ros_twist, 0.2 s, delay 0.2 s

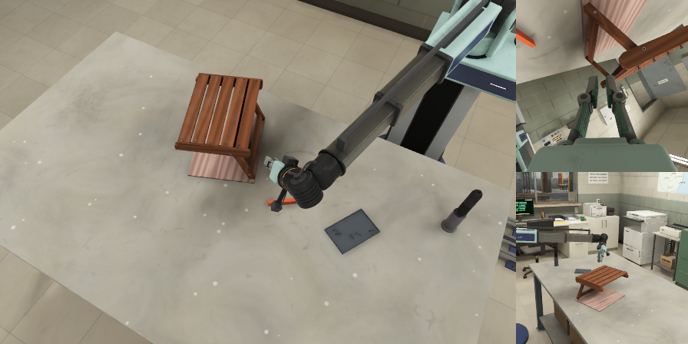R 769 -363 204, -49 -65 -58, 50 -75 42, 12. Base. Camera 1379 -60 1177, -48 -27 -83, -50 87 0

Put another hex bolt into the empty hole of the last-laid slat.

twist: {linear: {x: 0.000, y: 0.169, z: -0.093}, angular: {x: 0.11, y: -0.85, z: -0.63}}
gripper: {position: 0.012}
cmd_vel: {linear: {x: 0.000, y: 0.000}, angular: {z: 0.00}}
